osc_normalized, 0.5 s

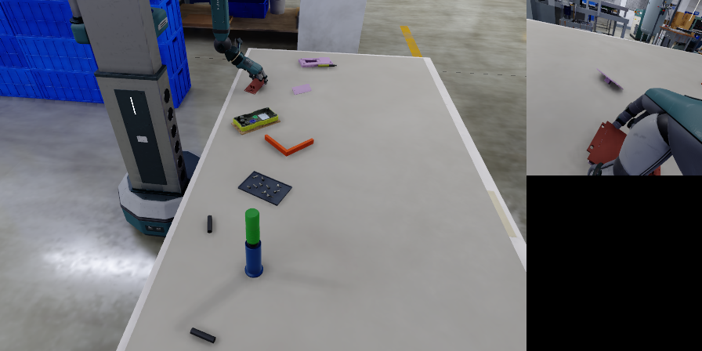R 116 -505 791, 40 -23 -89, -48 -88 1, 36, tips 15 10 124, 15 79 126, 7 45 64. Base. Camera -1406 -729 1551, 74 10 -66, 13 -99 0

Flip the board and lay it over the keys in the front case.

[-0.040, -0.062, -0.076, -0.174, -0.272, -0.253, 0.57, 0.000, 0.000, 0.000, 0.000, 0.000, 0.000, 0.000, 0.000, 0.000, 0.000, 0.000, 0.000]
